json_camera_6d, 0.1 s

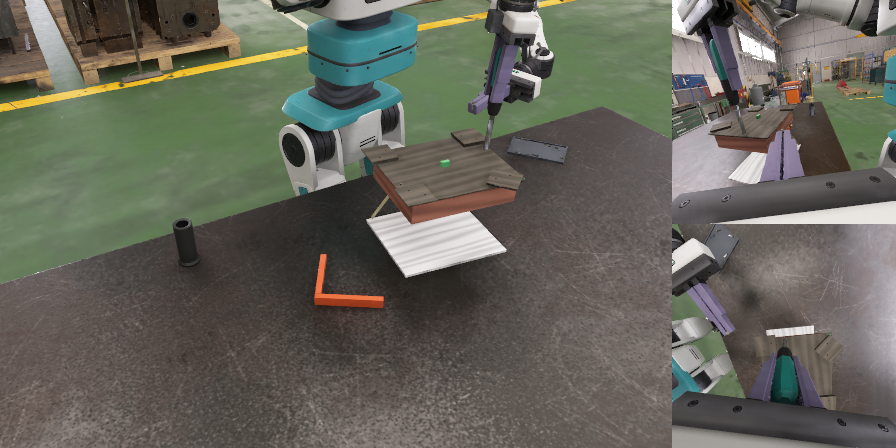R 315 -262 1177, -8 81 58, 11 59 -80, 27. L 320 -269 1357, -73 50 -45, -67 -44 60, 2. Base. Camera 802, 0 -81 -59
{"right": {"position": [0.315, -0.262, 1.177], "rotation": [0.991, -0.001, 0.132, 0.108, 0.589, -0.801], "gripper": 0.027}, "left": {"position": [0.320, -0.269, 1.357], "rotation": [-0.102, -0.743, -0.661, -0.671, -0.439, 0.598], "gripper": 0.002}, "base": [0.000, 0.000, 0.000]}

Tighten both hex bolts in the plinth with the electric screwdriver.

{"right": {"position": [0.316, -0.261, 1.179], "rotation": [0.993, 0.117, -0.029, -0.093, 0.591, -0.802], "gripper": 0.000}, "left": {"position": [0.320, -0.269, 1.357], "rotation": [-0.102, -0.743, -0.661, -0.671, -0.439, 0.598], "gripper": 0.000}, "base": [0.000, 0.000, 0.000]}
